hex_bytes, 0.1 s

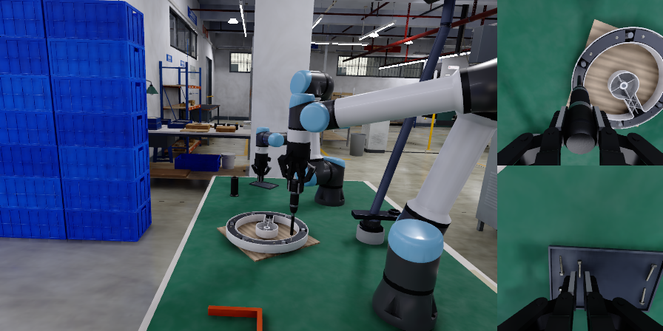R 88 503 1848, 0 100 -1, 84 0 -55, 8. L 165 303 1027, 0 100 2, -76 -2 65, 29. Camera 542, 1 23 97, 100 -3 0

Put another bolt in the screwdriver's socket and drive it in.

80880181C800800800E4F80080080F800800800FF8
